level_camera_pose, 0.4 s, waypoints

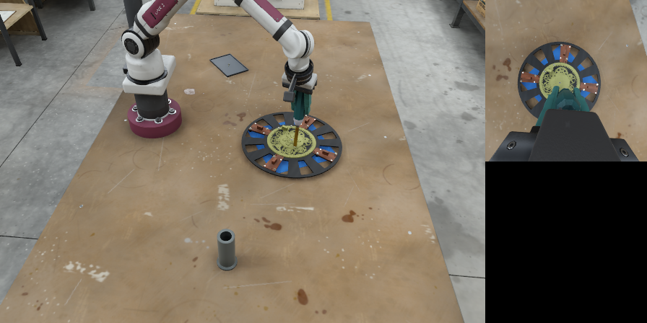R 164 648 897, 16 94 30, 89 0 -46, 28. Camera 1563, 0 69 72, 100 0 0
R541662474516594530589500454028

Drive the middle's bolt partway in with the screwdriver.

R541663474515594530589501454000
